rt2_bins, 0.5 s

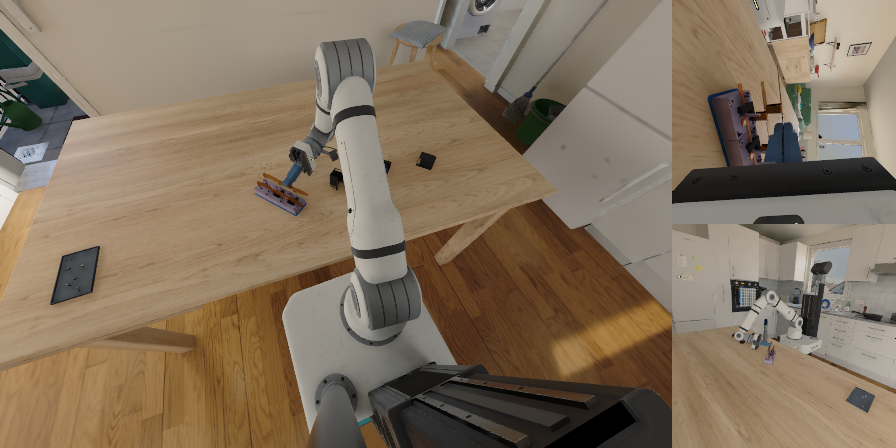R 487 99 846, -62 75 -22, -14 17 97, 1. Base. Camera -13 126 1397, 48 -18 -86, -35 -94 0

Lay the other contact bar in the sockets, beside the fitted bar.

0 128 128 121 128 128 128 247 128 128 128
